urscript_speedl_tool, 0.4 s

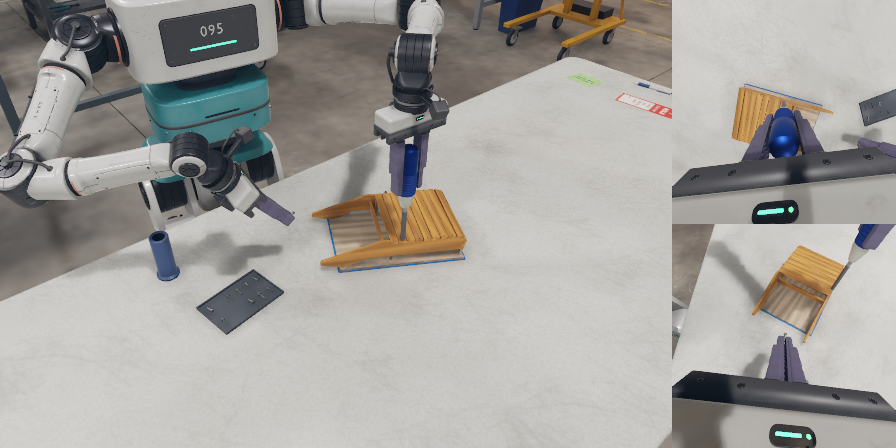R -106 687 863, 55 77 31, 50 -1 -86, 2. L 134 602 858, 2 100 -1, -85 1 -53, 37. Base. Camera 809, 0 63 77, 100 0 0

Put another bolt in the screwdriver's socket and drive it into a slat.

speedl(in_tool([0.000, 0.000, 0.000, 0.00, 0.00, 0.00]), a=5) # right
rq_move(255) # right
speedl(in_tool([0.001, 0.000, -0.004, 0.00, 0.00, 0.00]), a=5) # left
rq_move(201) # left
set_base([0.000, 0.000, 0.000])
